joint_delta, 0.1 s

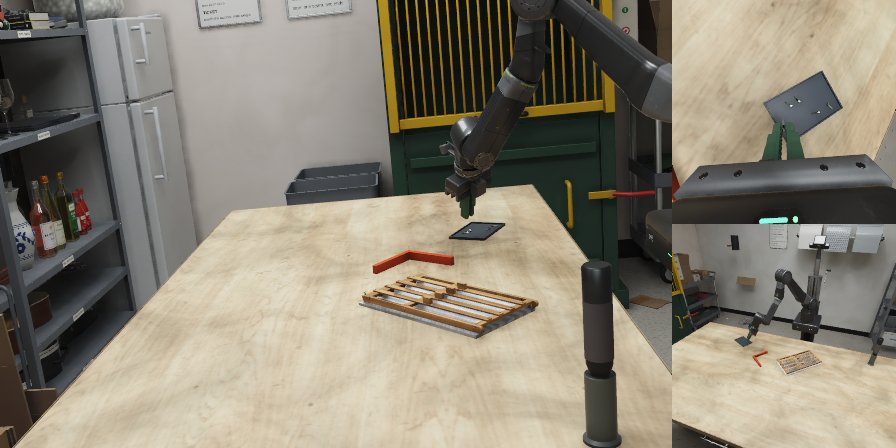R joints 32 58 88 -52 26 64, 516 -419 833, 6 -44 -89, -77 -59 24, 6. Torso joints 479. Base. Camera 612 1558 1312, 11 -97 -24, -99 -9 -11

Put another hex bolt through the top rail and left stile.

R464497520439513504498 B500500500
